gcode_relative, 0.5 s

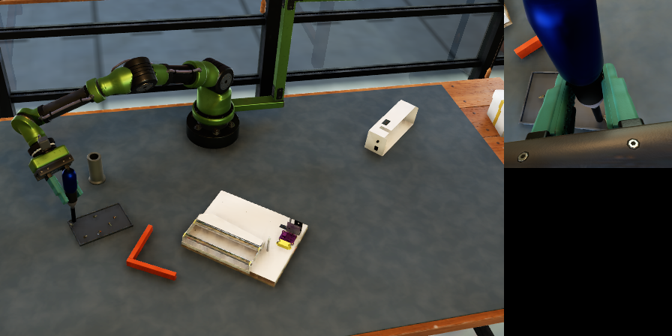R 339 -431 120, 70 42 -58, 51 -86 0, 30. Camera 1477 -307 1243, -70 21 -68, 23 97 7

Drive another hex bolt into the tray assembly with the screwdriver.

G91 G1 X53.8 Y31.0 Z-13.7 A-14.6 B23.0 C1.0 S19.5
